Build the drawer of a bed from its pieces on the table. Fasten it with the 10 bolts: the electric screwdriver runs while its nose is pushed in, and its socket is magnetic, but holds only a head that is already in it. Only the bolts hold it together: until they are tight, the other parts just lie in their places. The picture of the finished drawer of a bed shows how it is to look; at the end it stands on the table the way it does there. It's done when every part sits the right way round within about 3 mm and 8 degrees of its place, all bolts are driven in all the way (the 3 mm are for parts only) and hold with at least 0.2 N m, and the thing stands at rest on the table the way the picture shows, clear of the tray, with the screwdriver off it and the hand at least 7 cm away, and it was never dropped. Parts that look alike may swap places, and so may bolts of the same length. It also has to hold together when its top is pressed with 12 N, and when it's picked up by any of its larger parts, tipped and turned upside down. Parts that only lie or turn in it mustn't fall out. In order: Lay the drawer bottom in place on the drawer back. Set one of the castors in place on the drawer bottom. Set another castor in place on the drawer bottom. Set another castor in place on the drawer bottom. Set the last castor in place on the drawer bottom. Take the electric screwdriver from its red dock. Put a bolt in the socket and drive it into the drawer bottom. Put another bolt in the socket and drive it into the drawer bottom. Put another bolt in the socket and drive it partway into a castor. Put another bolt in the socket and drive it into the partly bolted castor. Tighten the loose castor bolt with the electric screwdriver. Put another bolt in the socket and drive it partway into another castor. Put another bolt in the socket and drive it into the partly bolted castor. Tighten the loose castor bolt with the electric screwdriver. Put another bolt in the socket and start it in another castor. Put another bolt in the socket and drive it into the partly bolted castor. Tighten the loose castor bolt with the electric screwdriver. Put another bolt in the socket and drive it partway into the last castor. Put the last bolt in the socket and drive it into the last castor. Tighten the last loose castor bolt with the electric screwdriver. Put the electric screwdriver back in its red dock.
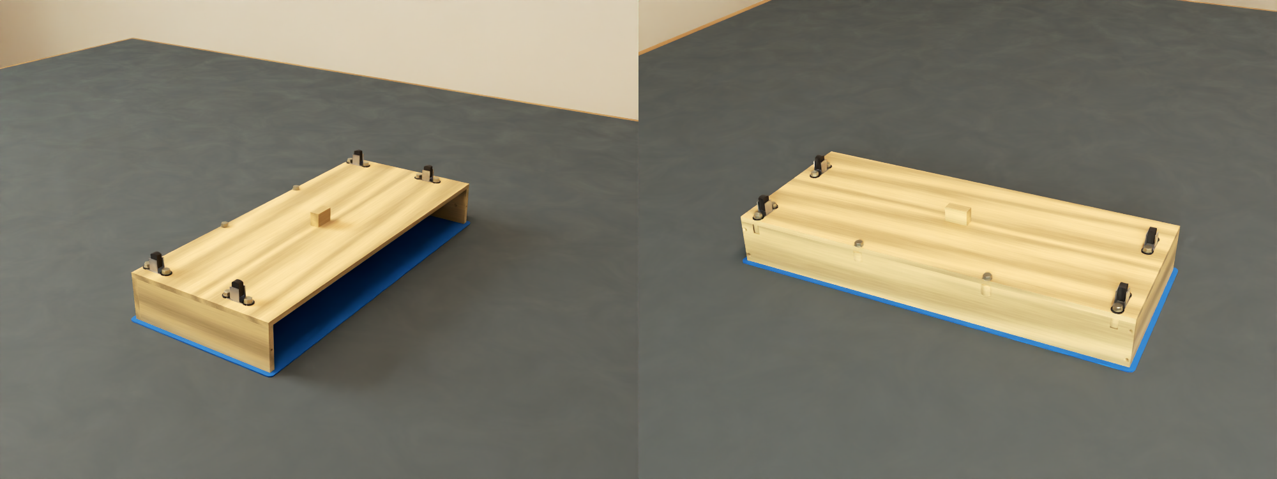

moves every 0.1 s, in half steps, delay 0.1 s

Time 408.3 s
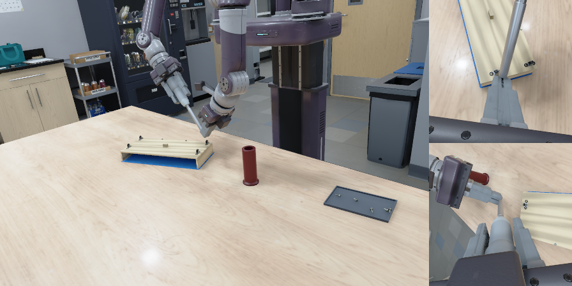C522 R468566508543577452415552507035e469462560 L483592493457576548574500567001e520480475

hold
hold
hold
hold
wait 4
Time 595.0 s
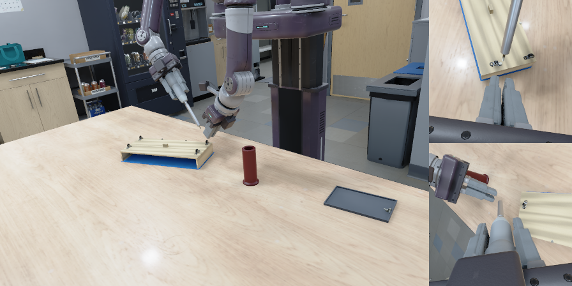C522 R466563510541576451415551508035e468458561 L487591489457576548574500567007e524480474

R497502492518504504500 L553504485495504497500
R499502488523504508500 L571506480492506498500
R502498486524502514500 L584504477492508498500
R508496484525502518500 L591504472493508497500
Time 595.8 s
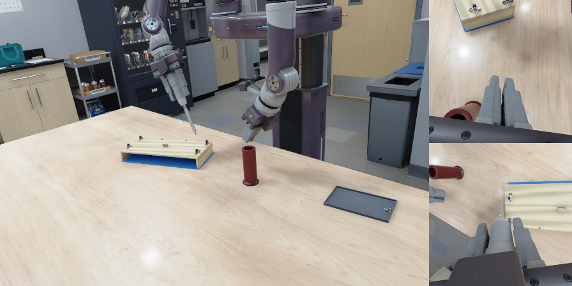C522 R467564505525594477408531524035e475452549 L518594477461582543579506561007e545478462

R513504486518504522500 L582508433484508497500
R513508486518506522500 L581508427480510495500
R511516485517510519500 L576510427480514491500
R509522486513514515500 L574508431479516488500
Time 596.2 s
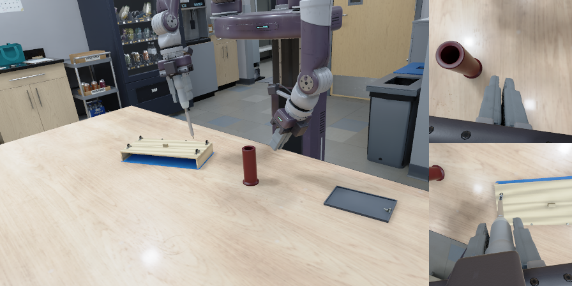C522 R469566501508599491405511530035e482450541 L536596463464587535583512555007e560478456

R504528486508512511500 L577506430478518485500
R502526490504508506500 L583504431477522483500
R503520495501504503500 L582506433476524480500
R503510499500502500500 L579508431476522480500
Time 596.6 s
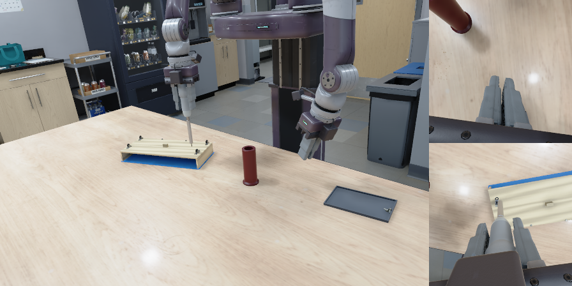C522 R471572497499600499407500538035e486456535 L553598447477594526590511541007e569478453

L578506428478522481500
L581506427480522482500
L579510426479520484500
L572514432479516488500
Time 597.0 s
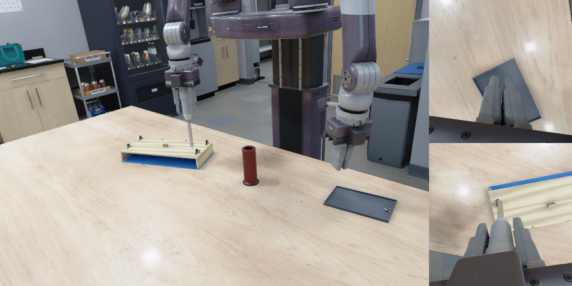C522 R471574497499600499408500539036e486458534 L571600432492599513597504524007e576479452

L559516444484514492500
L547522456487510494500
L537530469
R499498502 L527530480495502497500
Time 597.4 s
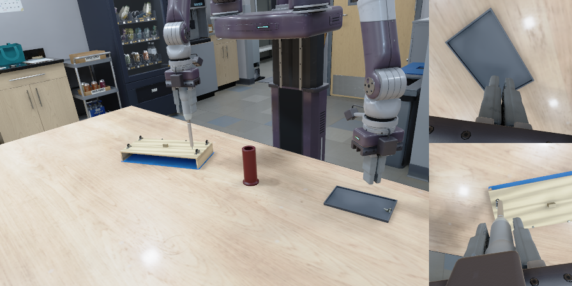C522 R471574497499600499408500539036e486458534 L584605419499600502599501514007e582486451

L518524491
L507512494
L503504499
hold
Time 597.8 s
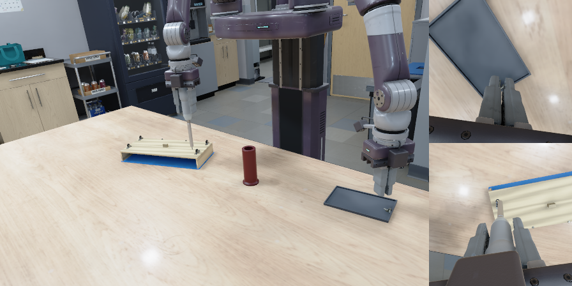C522 R471574497499600499408500539036e486458534 L588610416500600500599500513007e584493452

hold
R501496503
hold
hold
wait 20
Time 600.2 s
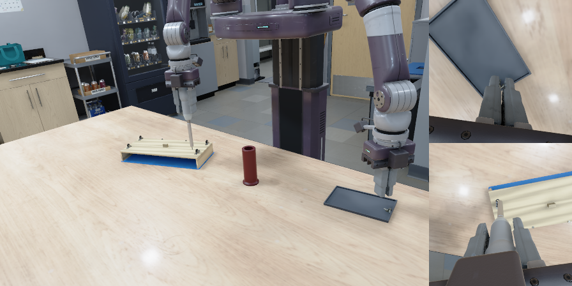C522 R471574497499600499408500539035e486458534 L588611415500600500599500513007e584493452

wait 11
L501500503
L501506503
L501516503501500498500
L503524504
L503526504500500500500
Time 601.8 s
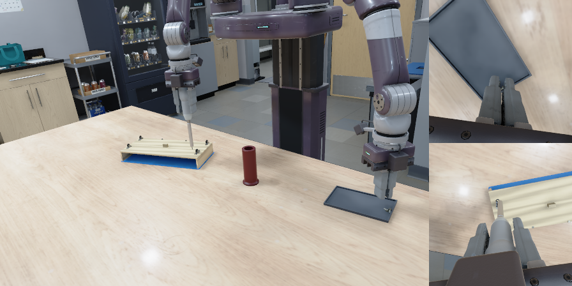C522 R471574497499600499408500539035e486458534 L589613415500600500599500513007e584496452

L502518501
L499514502
L501512503
L501510503
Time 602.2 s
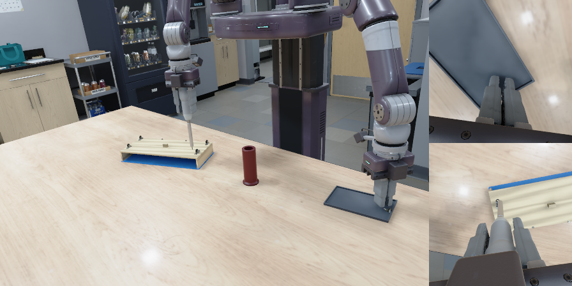C522 R471574497499600499408500539035e486458534 L589618415500600501599500513007e584502453

L502506501
hold
hold
hold
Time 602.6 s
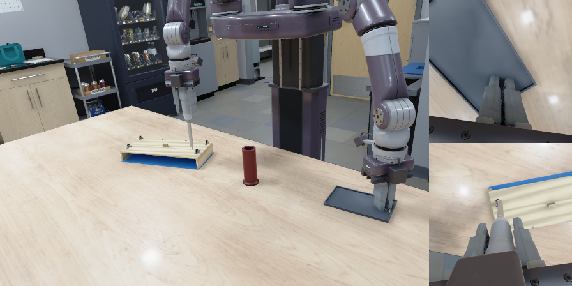C522 R471574497499600499408500539035e486458534 L589620415500600501599500513007e584504453

L499498502
hold
hold
L500498504500500500497
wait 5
L499498502
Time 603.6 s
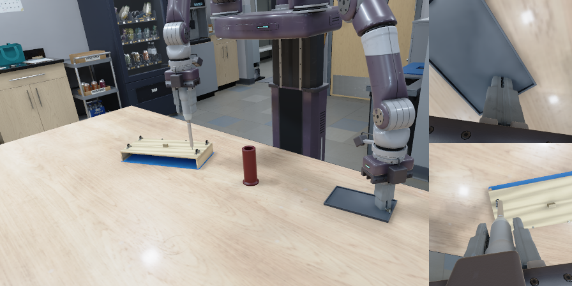C522 R471574497499600499408500539035e486458534 L589620415500600501599500513002e584504453

hold
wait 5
L501494503
L499488502500498500500
L497484501500490500500
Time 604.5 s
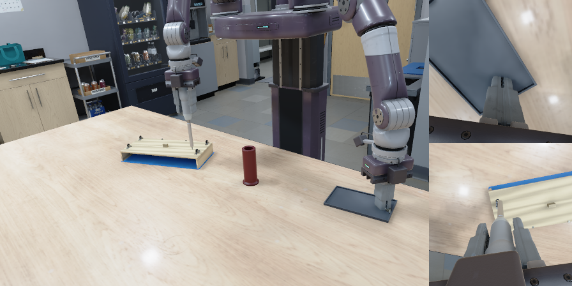C522 R471574497499600499408500539035e486458534 L589620415500600501599499513002e584504453

L496482503500480500500
L494484504500466500500
L491490505500452500500
L487496505500442500500
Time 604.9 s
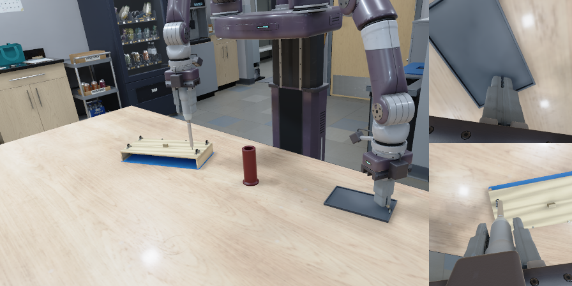C522 R471574497499600499408500539035e486458534 L588617415500600501596499528002e584501453

L485500504500438500500
L488502503500448500500
L490504502500462500500
L495508502499478502500
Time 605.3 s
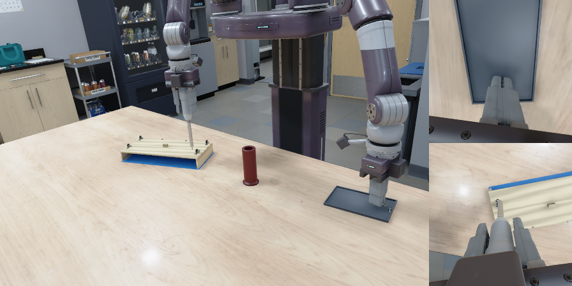C522 R471574497499600499408500539035e486458534 L585617416500600501575499566002e582501453

L498510504499490502500
L500508504
L499502502498500499500
L499500502
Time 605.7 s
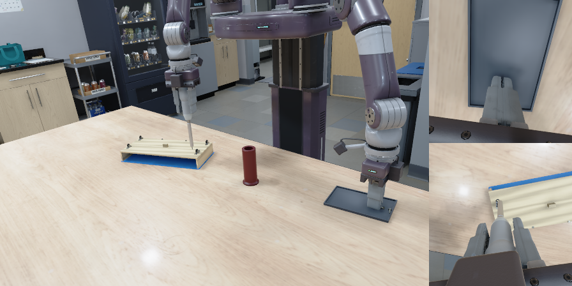C522 R471574497499600499408500539035e486458534 L584619416500600501568499574002e582503453

hold
hold
hold
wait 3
L501496503500500500507
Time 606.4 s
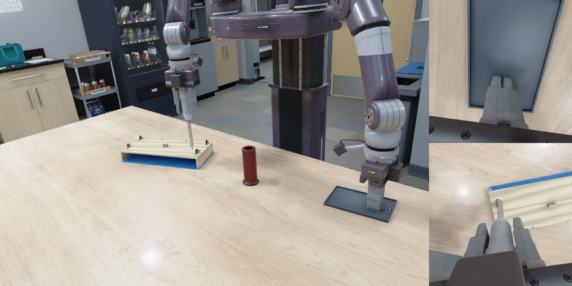C522 R471574497499600499408500539035e486458534 L584620416500600501568500573002e581504453

hold
hold
hold
hold
L499494502
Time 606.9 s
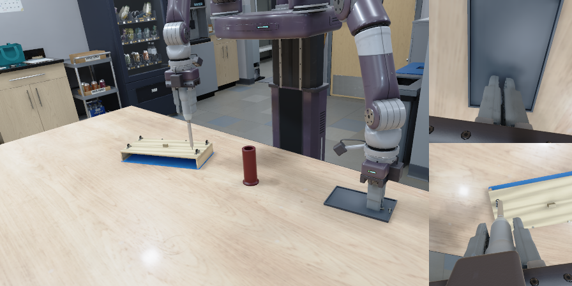C522 R471574497499600499408500539035e486458534 L584620416500600501568499573008e582504453

L501488503
L500472504
L500454504
L501442503
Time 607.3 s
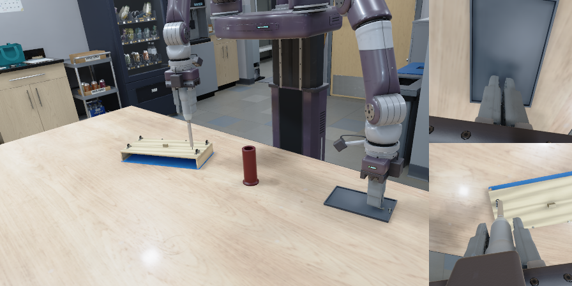C522 R471574497499600499408500539035e486458534 L584616416500600501568500573008e582500453

L503438504500504500500
L503444504500516500500
L502456505502530501500
L501472503502544501500
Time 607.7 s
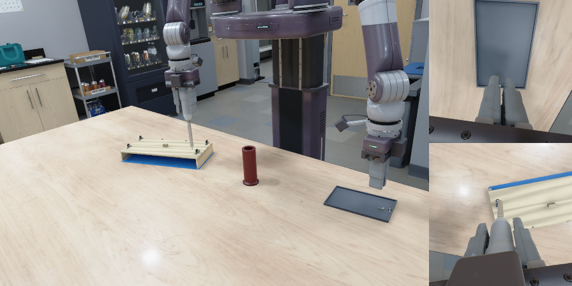C522 R471574497499600499408500539035e486458534 L585604416500600500574500567008e582487451

L500486500501558498500
L500492500501566498500
L500496500500566500500
L501496503500566500500
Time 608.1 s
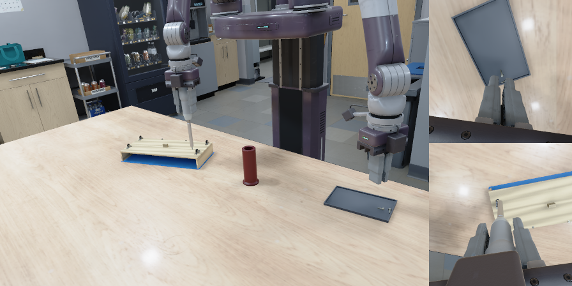C522 R471574497499600499408500539035e486458534 L585601416501600501596499529008e582484451

L501496503500564500500
L499496502500564500500
L499498502500566500500
L499498502500566500500
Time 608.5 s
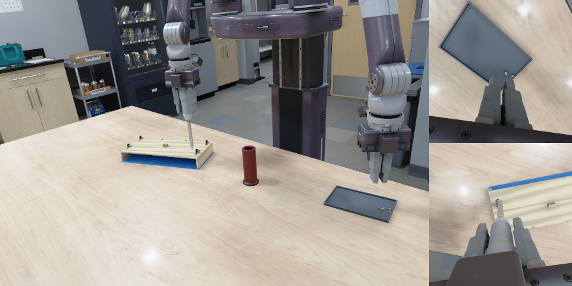C522 R471574497499600499408500539035e486458534 L585601415501600501598500480008e582484451

L499498502500568500500
L501496503500568500500
L501496503500568500500
L501498503500568500500
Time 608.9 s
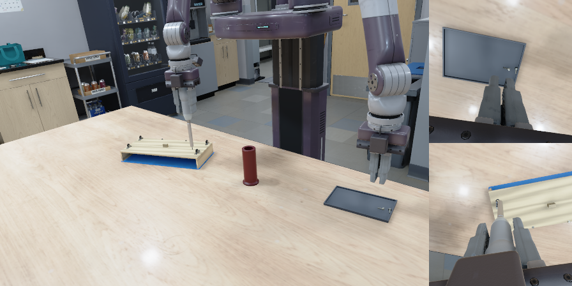C522 R471574497499600499408500539035e486458534 L585601415501600501575500434008e582484451

L501498503500568500500
L501498503500566500500
L501498503500562500500
L500498504499564502500
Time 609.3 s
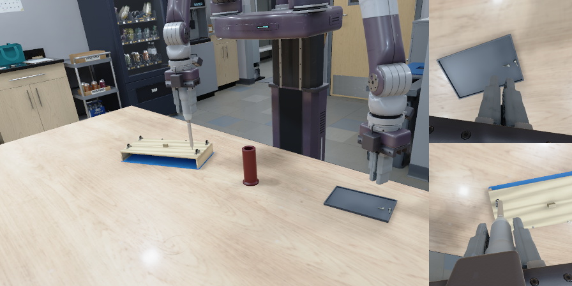C522 R471574497499600499408500539035e486458534 L585601415501600501533500405008e582484451

L500498504499566502500
L499498502498568499500
L499498502498568499500
L501498503500566500500
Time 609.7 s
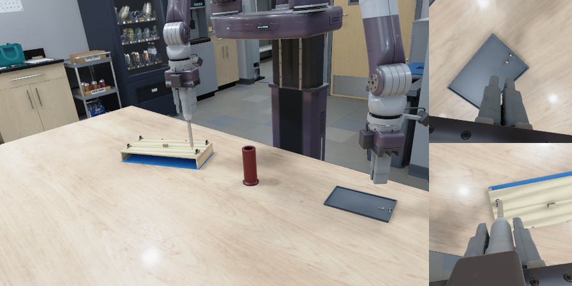C522 R471574497499600499408500539035e486458534 L585601415500600500482500402008e582484451

L501498503500564500500
L501504503500556500500
L502514501500544500500
L502526501500528500500
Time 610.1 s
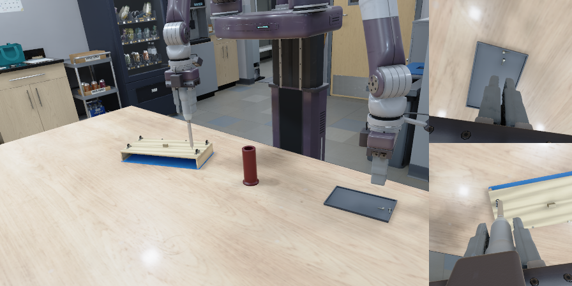C522 R471574497499600499408500539035e486458534 L585603415500600500441500419008e582485451

L501536503500516500500
L501530503497506501500
L501520503
L503508504
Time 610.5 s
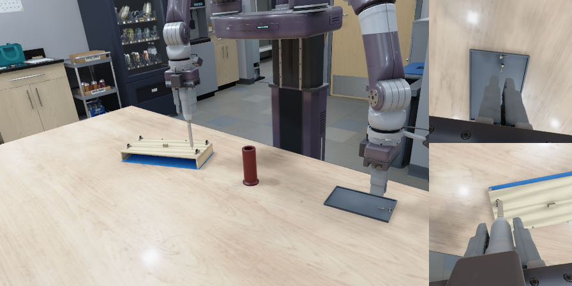C522 R471574497499600499408500539035e486458534 L585610415500600500432500426008e582492452

hold
L501498503
hold
hold
hold
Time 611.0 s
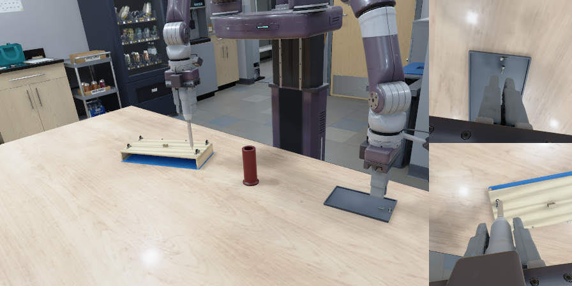C522 R471574497499600499408500539035e486458534 L585611415500600500433500426008e582494452

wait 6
L499498502
L498502504500502500500
L496510503
L496520505500502500500
L495526506501504498500
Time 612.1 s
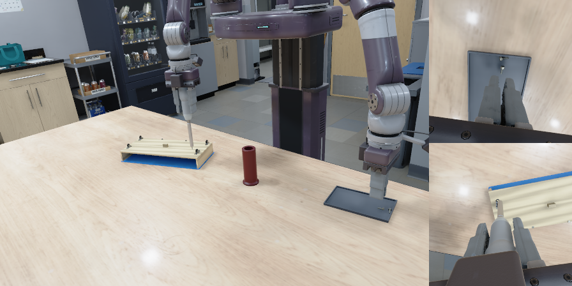C522 R471574497499600499408500539035e486458534 L585612415500600500432500427008e582495452

L496524505
L499518502
L502514501
L501510503
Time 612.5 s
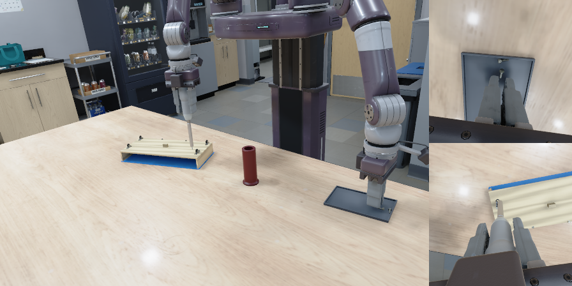C522 R471574497499600499408500539035e486458534 L584618415501600501431501428008e581502453

L501506503
L501504503
hold
hold
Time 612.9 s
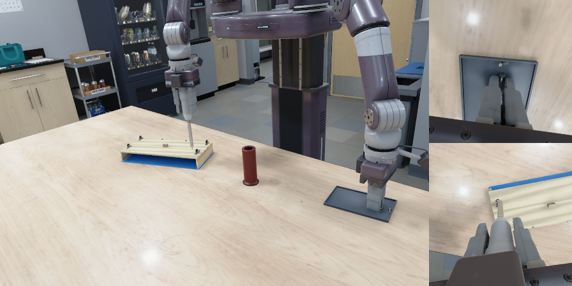C522 R471574497499600499408500539035e486458534 L584620415501600501431501428008e581504453

hold
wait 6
L499498502
hold
hold
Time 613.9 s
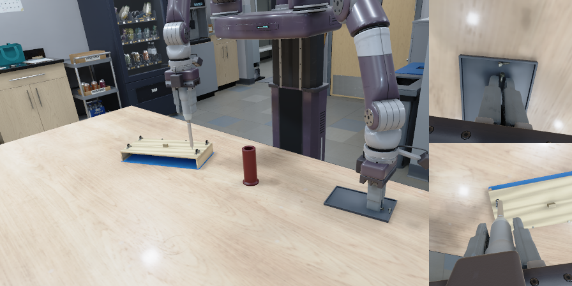C522 R471574497499600499408500539035e486458534 L584620415501600500431501428008e581504453

L501498503500502500492
hold
hold
hold
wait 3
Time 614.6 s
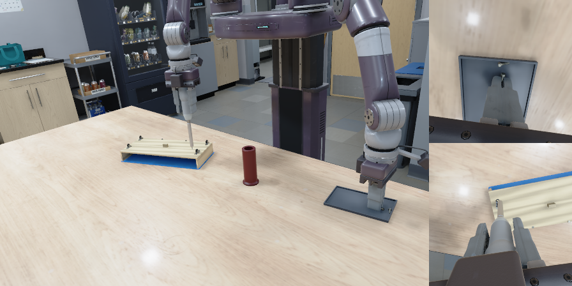C522 R471574497499600499408500539035e486458534 L585620415501600500430501428002e581504453

hold
hold
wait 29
R505498504
R509500504
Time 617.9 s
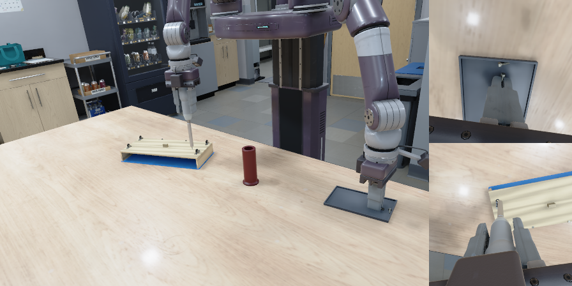C522 R471574497499600499408500539035e486458534 L585620415501600501430501428002e581504453

R509504504
R509506504
R506508505
R505508504
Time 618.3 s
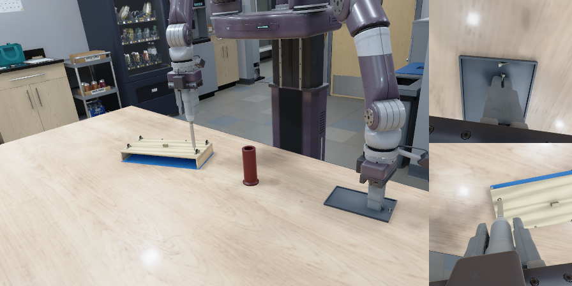C522 R473575497499600499408500539035e487459534 L585620415501600501430501428002e581504453

R503508504
R501504503
R501500503
R502498501
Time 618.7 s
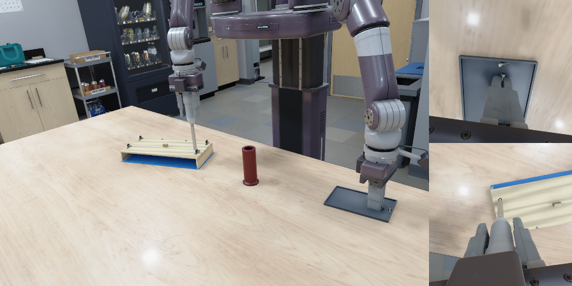C522 R473577497499600499408500539035e487461533 L585620415501600501430501428002e581504453

hold
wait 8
R500498504
hold
R499500502
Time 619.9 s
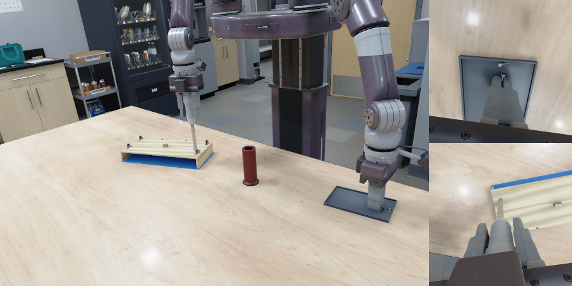C522 R473578497499600499408500539035e487461533 L585620415501600501430501428002e581504453

hold
R501498503
R501498503
hold
R501498503
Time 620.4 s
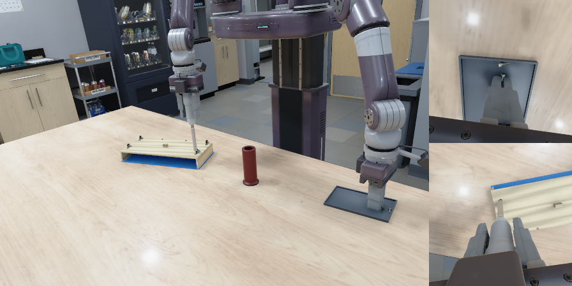C522 R473578497499600499408500539035e487461533 L585620415501600501430501428002e581504453

R501500503
hold
R503500504
hold
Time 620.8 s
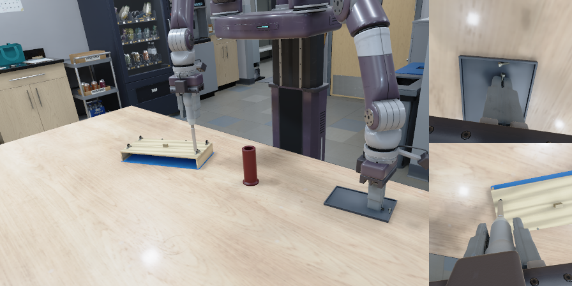C522 R473578497499600499408500539035e487461533 L585620415501600500430501428002e581504453

hold
R501498503
R502498501
hold
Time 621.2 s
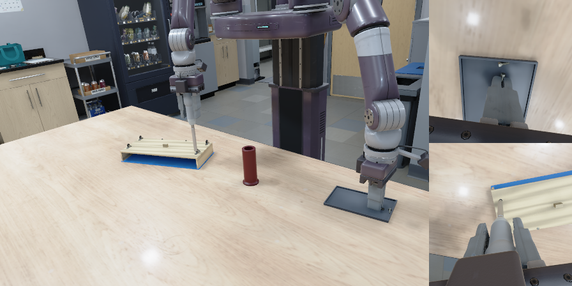C522 R474578497499600499408499539035e487461533 L585620415501600501430501428002e581504453

R502496501
hold
R501498503
R501500503
